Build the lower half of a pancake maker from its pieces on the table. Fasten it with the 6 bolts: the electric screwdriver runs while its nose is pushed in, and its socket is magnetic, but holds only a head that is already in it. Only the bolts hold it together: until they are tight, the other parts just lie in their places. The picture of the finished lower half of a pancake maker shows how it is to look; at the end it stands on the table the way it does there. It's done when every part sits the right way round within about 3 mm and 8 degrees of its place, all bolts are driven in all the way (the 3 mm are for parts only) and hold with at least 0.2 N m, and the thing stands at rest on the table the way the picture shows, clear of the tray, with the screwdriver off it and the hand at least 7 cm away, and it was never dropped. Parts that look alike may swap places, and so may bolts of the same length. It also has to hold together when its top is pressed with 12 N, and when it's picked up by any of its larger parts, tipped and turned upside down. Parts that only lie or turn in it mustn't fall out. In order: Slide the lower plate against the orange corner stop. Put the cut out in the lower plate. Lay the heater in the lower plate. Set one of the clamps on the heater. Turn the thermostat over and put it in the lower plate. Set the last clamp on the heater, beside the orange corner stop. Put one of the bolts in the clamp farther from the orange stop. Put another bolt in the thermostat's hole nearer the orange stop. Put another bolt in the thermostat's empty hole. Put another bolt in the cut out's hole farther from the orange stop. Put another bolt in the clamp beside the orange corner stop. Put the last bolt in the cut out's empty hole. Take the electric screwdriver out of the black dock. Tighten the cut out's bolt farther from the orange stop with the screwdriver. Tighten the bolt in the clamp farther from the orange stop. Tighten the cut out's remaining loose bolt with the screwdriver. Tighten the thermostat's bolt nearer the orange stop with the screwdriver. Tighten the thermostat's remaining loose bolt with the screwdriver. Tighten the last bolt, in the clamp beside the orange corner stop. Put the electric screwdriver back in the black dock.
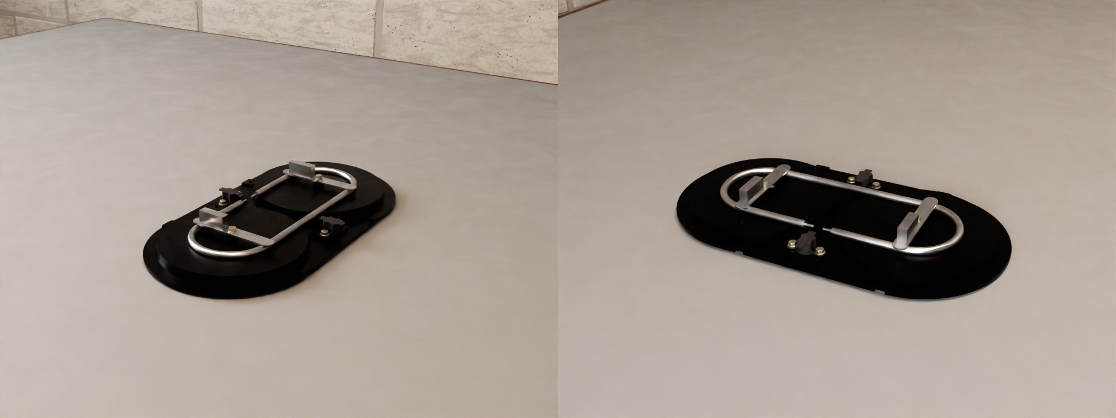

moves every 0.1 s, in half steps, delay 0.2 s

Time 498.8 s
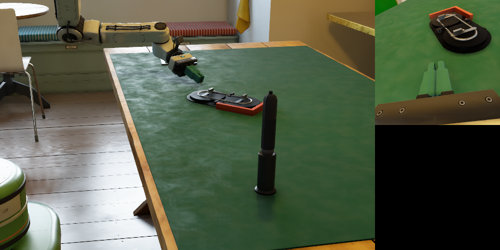C521 R511644748563539432427500432005e392603775

R504478467545520534500e570432568
R504482463551522535500
R504484463555522534500
R506484464553528529500
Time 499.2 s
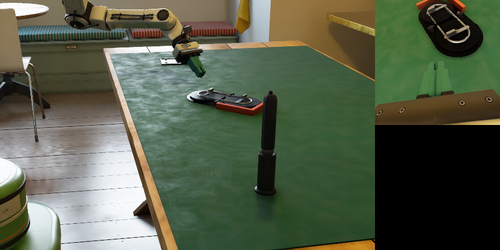C521 R512639743545564438419500441005e400591788

R507486464545536522500
R507490464535546514500
R506494464525556508500
R506496464518564505500e588460485
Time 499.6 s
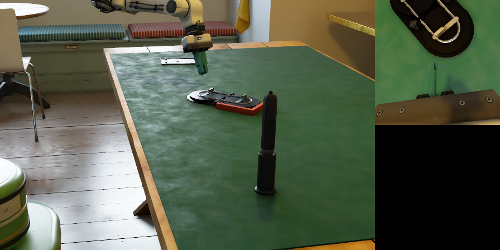C521 R513636736518590461409501459005e425576795

R505498465512568502500
R505500465508570501500
R507500466507570498500
R507498464507570498500
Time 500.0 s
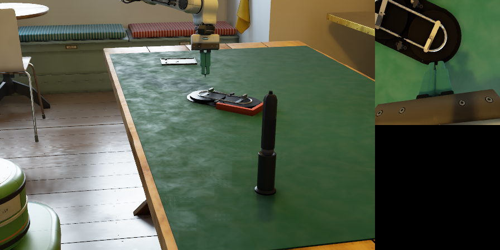C521 R515635728500596471400500502005e444567793

R506498464508570497500
R506500464508570495500
R506500464507570494500e553484463
R505498465505570493500
